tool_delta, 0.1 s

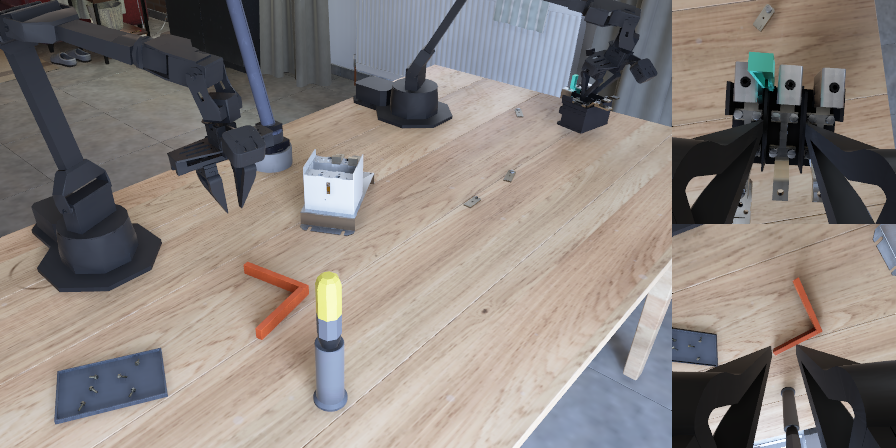R -160 475 800, 9 99 -5, 84 -5 54, 22. L 634 557 1468, -16 96 24, 83 0 56, 36. Camera 664, 0 54 84, 100 1 0

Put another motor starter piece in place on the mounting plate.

R500500500500500500500 L502487486499500501490
